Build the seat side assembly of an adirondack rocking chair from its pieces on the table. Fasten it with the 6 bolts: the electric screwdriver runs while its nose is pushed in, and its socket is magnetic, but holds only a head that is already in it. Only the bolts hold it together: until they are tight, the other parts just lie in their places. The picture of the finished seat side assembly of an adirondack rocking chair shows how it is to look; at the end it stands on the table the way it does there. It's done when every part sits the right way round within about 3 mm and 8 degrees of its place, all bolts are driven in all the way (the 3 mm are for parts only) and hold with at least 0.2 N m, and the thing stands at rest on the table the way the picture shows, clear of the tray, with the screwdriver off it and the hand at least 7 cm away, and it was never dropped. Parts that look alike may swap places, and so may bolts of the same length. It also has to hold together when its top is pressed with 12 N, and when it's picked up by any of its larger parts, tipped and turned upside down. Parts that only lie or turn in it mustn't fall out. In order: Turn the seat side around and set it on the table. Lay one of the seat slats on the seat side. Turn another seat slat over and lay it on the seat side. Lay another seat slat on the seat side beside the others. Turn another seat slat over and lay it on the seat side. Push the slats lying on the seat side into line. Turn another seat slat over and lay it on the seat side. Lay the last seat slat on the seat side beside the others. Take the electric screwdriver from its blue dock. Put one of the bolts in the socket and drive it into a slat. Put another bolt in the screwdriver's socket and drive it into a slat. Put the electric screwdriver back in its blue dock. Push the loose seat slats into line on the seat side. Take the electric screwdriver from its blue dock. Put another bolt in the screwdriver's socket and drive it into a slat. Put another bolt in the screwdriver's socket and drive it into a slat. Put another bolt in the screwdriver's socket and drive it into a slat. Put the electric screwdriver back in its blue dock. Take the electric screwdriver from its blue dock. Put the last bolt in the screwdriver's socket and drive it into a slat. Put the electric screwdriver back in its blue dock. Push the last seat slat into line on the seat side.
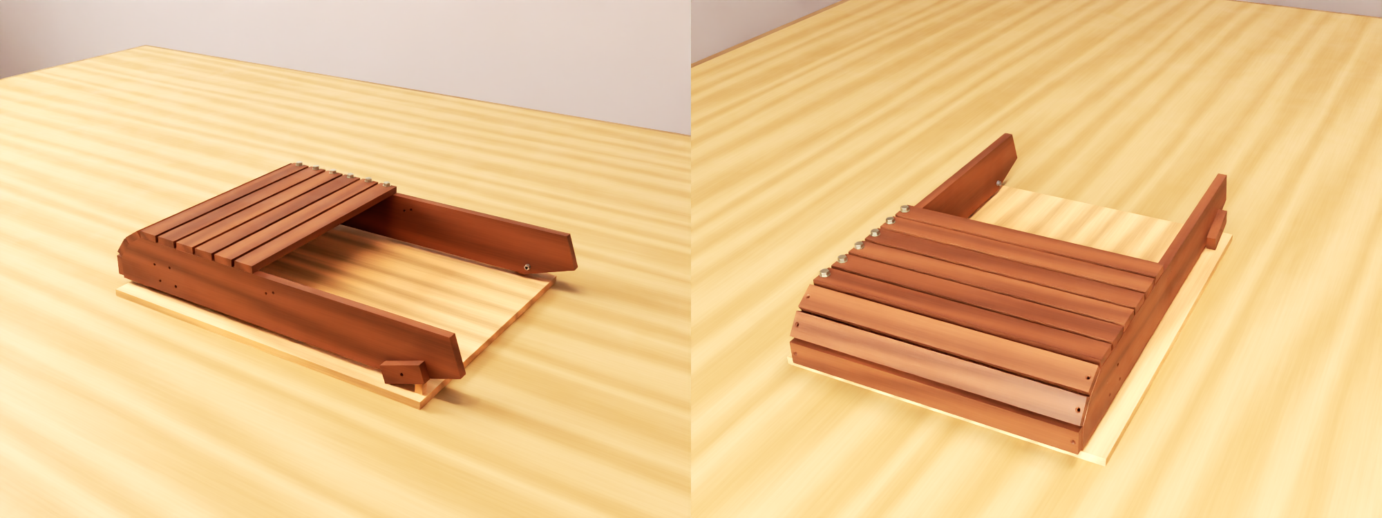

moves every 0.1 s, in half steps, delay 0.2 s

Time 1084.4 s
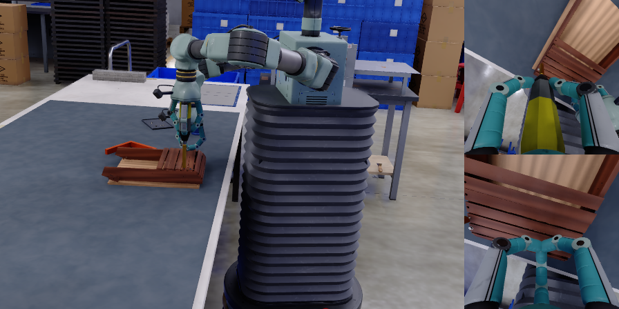C520 R470648662500599489527511596000t500494632i505503632m494503631e470594739 L469620629500600499414500551027t500521645i519489645m482490645e512549575

hold
hold
hold
hold
hold
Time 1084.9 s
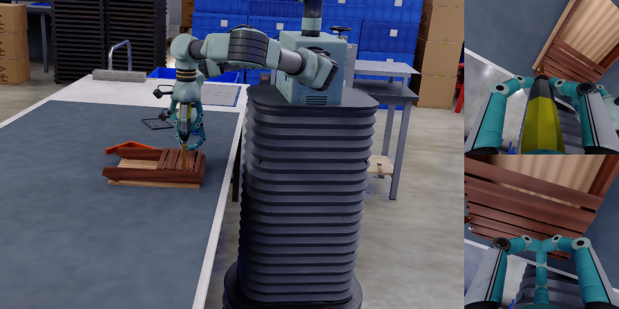C520 R470648662500599489527511596000t500494632i505503632m494503631e470594739 L469620629500600499414500551027t500521645i519489645m482490645e512549575

hold
hold
hold
hold
hold
